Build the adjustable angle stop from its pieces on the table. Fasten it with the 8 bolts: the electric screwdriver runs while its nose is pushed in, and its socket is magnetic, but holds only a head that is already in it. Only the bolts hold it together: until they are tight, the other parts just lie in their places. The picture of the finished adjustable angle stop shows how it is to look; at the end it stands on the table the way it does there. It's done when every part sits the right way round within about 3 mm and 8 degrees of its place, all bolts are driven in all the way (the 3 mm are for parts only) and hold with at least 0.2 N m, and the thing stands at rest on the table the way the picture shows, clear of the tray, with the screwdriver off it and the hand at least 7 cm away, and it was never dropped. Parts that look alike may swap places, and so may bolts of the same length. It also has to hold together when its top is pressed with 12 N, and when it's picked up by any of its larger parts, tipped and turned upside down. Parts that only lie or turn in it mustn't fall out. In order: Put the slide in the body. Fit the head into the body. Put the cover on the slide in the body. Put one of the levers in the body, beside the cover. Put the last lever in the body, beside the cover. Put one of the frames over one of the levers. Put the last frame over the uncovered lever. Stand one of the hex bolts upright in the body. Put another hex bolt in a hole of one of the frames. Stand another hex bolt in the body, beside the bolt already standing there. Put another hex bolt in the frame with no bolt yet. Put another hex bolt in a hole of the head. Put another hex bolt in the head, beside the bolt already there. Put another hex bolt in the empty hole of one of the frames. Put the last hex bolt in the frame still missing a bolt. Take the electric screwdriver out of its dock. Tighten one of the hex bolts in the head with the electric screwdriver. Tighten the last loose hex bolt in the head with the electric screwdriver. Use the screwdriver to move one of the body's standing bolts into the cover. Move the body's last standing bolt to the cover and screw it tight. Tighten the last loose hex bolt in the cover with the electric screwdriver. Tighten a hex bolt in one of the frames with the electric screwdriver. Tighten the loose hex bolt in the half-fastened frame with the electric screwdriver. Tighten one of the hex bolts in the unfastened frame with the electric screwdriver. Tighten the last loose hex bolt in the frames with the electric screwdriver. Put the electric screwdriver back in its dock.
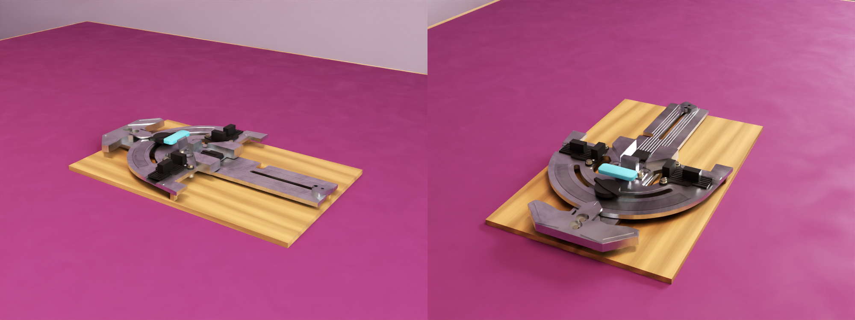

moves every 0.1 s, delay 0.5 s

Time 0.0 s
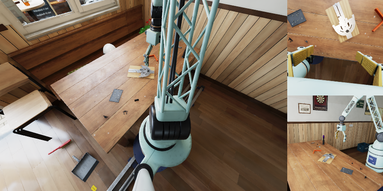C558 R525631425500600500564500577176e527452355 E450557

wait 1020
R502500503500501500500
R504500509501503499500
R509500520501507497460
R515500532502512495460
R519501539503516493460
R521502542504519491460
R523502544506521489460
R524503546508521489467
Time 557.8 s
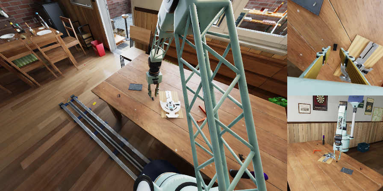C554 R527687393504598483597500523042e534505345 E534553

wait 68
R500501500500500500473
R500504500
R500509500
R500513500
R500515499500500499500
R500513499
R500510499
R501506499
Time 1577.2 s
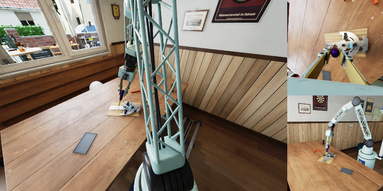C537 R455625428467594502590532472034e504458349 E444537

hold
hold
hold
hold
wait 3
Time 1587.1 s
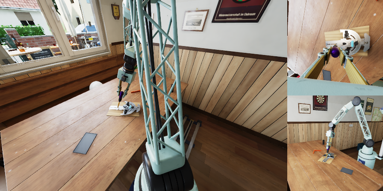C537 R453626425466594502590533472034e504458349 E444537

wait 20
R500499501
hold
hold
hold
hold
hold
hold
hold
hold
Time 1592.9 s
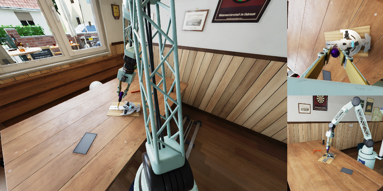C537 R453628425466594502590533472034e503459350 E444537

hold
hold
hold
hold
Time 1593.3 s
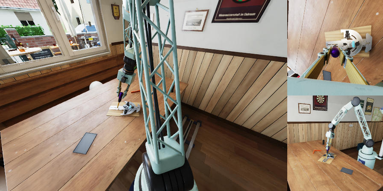C537 R452629425465594502590534472034e503459351 E444537

hold
hold
hold
hold
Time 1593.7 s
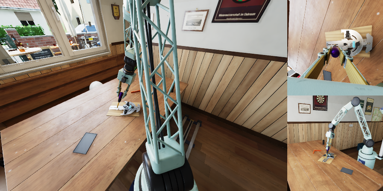C537 R452629425464593502589535472034e503459352 E444537

R501500499
R502499499
R502498499
R501497500
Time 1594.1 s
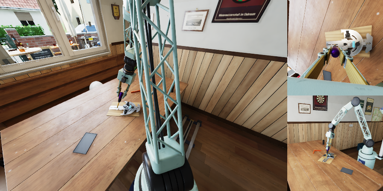C537 R452629426464593502589535472034e503459351 E444537

R502495500
R502493500
R503493500
R503493500
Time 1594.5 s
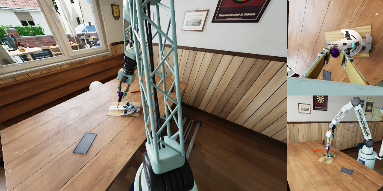C537 R453628425465594502590534472034e503459350 E444537

R503494502
R503494504
R502497506
R502498506
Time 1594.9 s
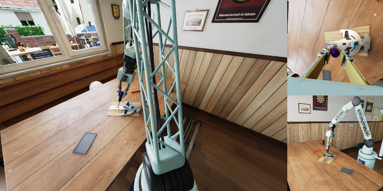C537 R454626425466594502590533472034e504458349 E444537

R501499504
R501499501
hold
hold
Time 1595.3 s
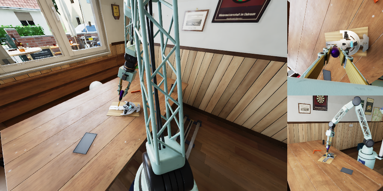C537 R455624427466594502590533472034e505458348 E444537

hold
hold
hold
hold
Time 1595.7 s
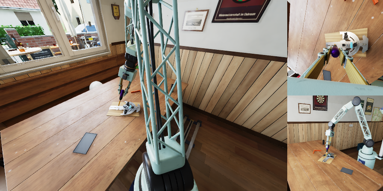C537 R455624428466594502590533472034e505458349 E444537

hold
hold
hold
hold
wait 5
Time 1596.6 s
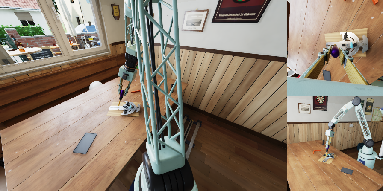C537 R455624428466594502590533472034e505458349 E444537

hold
hold
hold
hold
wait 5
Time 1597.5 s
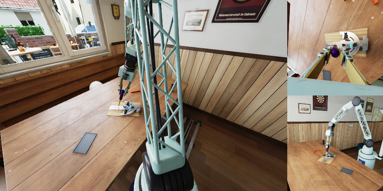C537 R455624428466594502590533472034e505458349 E444537

hold
hold
hold
hold
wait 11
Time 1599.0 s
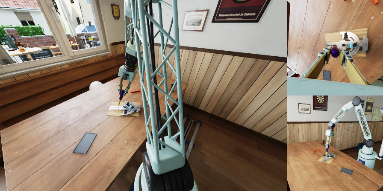C537 R455624428466594502590533472034e505458349 E444537

hold
hold
hold
hold
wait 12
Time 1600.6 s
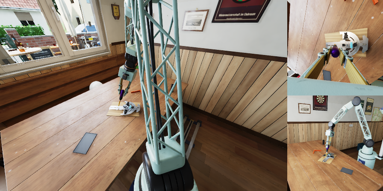C537 R455624428466594502590533472034e505458349 E444537

hold
hold
hold
hold
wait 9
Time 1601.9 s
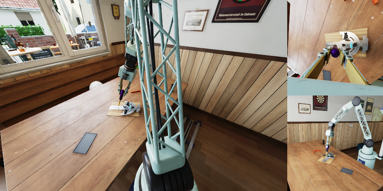C537 R455624428466594502590533472034e505458349 E444537

hold
hold
hold
hold
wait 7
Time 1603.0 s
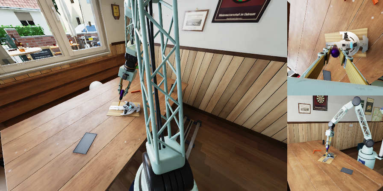C537 R455624428466594502590533472034e505458349 E444537

hold
hold
hold
hold
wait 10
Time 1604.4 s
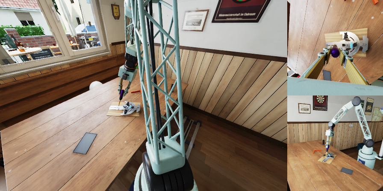C537 R455624428466594502590533472034e505458349 E444537

hold
hold
hold
hold
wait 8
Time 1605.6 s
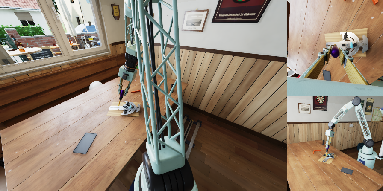C537 R455624428466594502590533472034e505458349 E444537

hold
hold
hold
hold
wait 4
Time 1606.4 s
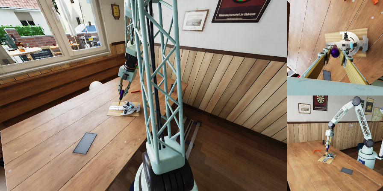C537 R455624428466594502590533472034e505458349 E444537

hold
hold
hold
hold
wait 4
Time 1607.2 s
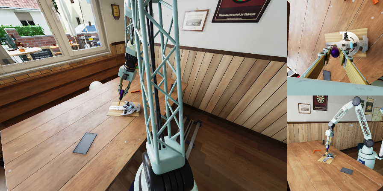C537 R455624428466594502590533472034e505458349 E444537

R500495500501496499500
R500490499503491498500
R503485498506484495500
R506483497508477493500
R508483494508472491500
R510487492507470490500
R510491492506469489500
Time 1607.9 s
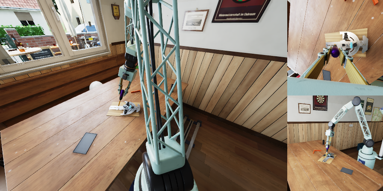C537 R455623428467594501592532476034e505457348 E444537

R510495492505469488500
R509501493503471488500
R509505494502474488500
R506507497500481491500
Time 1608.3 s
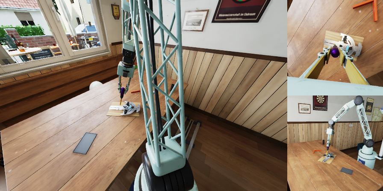C537 R458616425477597502596522514034e504454340 E444537

R504507498500488495500
hold
R500501499500499500500
R500499500
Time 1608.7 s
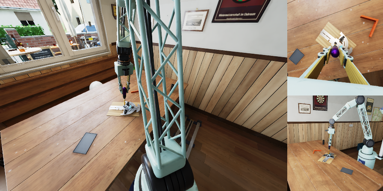C537 R462615422493600502582504556034e500454338 E444537

hold
hold
hold
hold
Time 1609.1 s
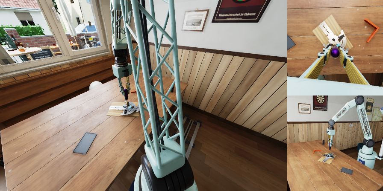C537 R464618421500600502573499568034e498454339 E444537

hold
hold
hold
hold
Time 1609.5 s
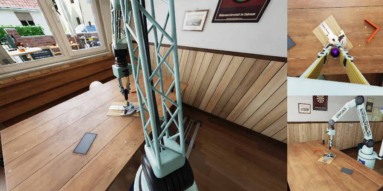C537 R464618421500600502573499568034e498454339 E444537

hold
hold
hold
hold
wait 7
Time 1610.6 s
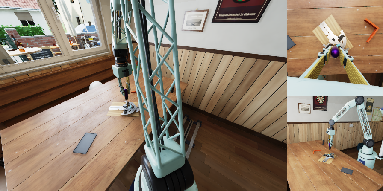C537 R464618421500600502573499568034e498454339 E444537

hold
hold
hold
hold
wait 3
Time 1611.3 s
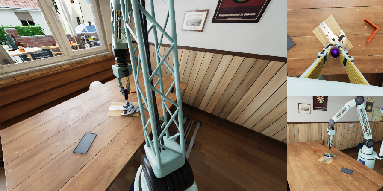C537 R464618421500600502573499568034e498454339 E444537

hold
hold
hold
hold
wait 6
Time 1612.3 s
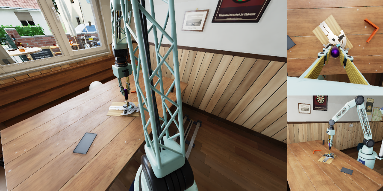C537 R464618421500600502573499568034e498454339 E444537

hold
hold
hold
hold
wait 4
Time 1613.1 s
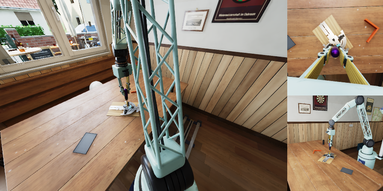C537 R464618421500600502573499568034e498454339 E444537

hold
hold
hold
hold
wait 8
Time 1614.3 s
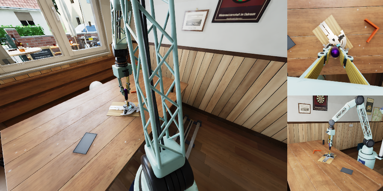C537 R464618421500600502573499568034e498454339 E444537

hold
hold
hold
hold
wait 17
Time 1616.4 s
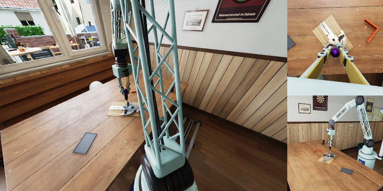C537 R464618421500600502573499568034e498454339 E444537

hold
hold
hold
hold
hold
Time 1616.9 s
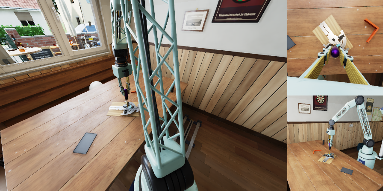C537 R464618421500600502573499568034e498454339 E444537

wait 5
R501500499
R502501496
R502504496
R502506498
R501506500
hold
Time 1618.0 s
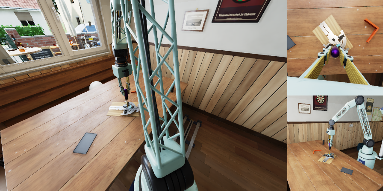C537 R464618421500600501573499568034e498454339 E444537

hold
hold
hold
hold
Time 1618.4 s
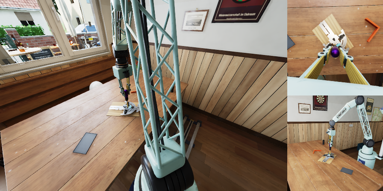C537 R465620420500600502573499568034e498455340 E444537

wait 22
R500499499
hold
hold
hold
hold
hold
hold
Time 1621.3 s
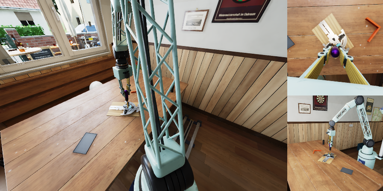C537 R465621420500600501573499568034e498455340 E444537

hold
hold
hold
hold
hold
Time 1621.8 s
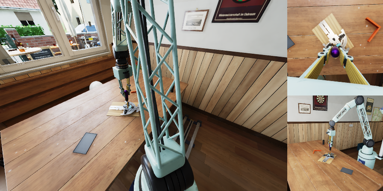C537 R465621420500600502573499568034e498455340 E444537

hold
hold
hold
hold
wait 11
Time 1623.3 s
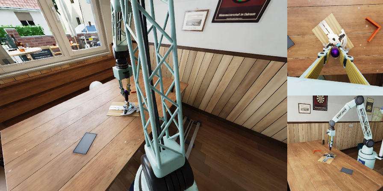C537 R465621420500600502573499568034e498455340 E444537

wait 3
R500500500
R500501500
R500502500
R500502500
R500502500
R500502500
R500502500
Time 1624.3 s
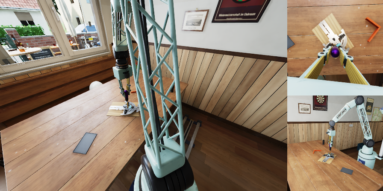C537 R465621420500600502573499568034e498455340 E444537

hold
R500500499
hold
hold
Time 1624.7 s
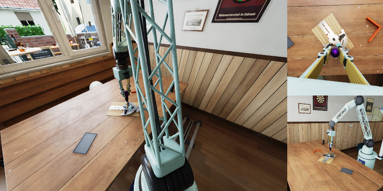C537 R465622420500600502573499568034e498455341 E444537

hold
hold
hold
hold
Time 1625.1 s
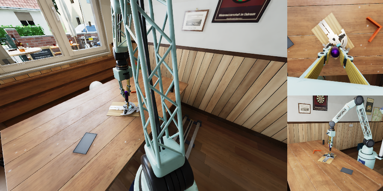C537 R465623420500600502573499568034e498455341 E444537

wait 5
R500500500
R500502500
R500503500
R500504500
hold
R500503500
hold
hold
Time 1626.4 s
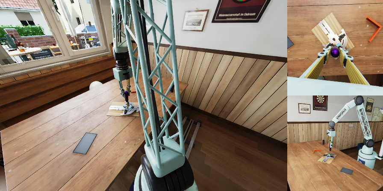C537 R465623420500600502573499568034e497456342 E444537

R500503500
hold
R501503500
hold
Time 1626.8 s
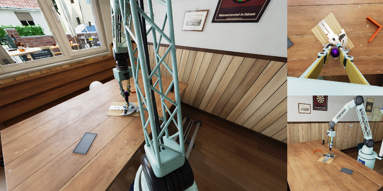C537 R465624420500600502573499568034e497456342 E444537

hold
hold
hold
hold
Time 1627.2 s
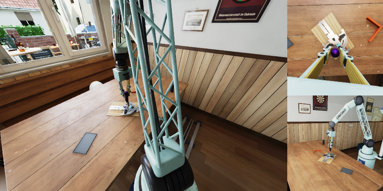C537 R465624420500600502573499568034e497456342 E444537

hold
hold
hold
hold
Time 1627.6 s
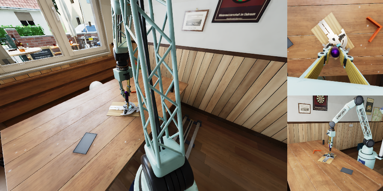C537 R465624420500600502573499568034e497456342 E444537

hold
hold
hold
hold
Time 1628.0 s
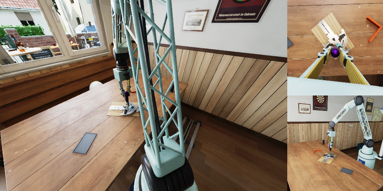C537 R465624420499600502573499568034e497456342 E444537

hold
hold
hold
hold
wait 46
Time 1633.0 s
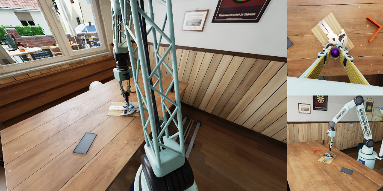C537 R465624420499600502573499568034e497456342 E444537

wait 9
R500501501
R500496501
R499489500
R498479499502499500500
R494471499503498501500
R478474502503494501500
R463481506502490501500
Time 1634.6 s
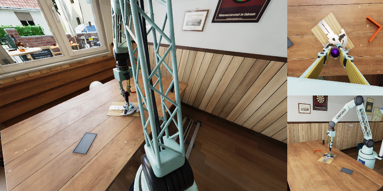C537 R465623420500600501573499568034e498456342 E444537

R454492509501488500500
R453499509500487500500
R453508509499488501500
R456513509499489501500
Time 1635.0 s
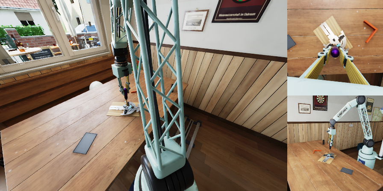C537 R458612421498600506568497573034e499452334 E444537

R464517508499491502500
R473518505499493501500
R483516504499496501500
R490512502499498501500
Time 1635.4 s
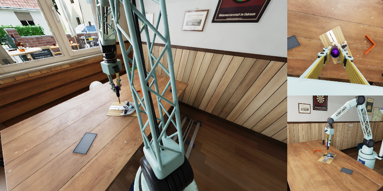C537 R441612424500600504556496583034e488456339 E444537

R496505501
hold
hold
hold
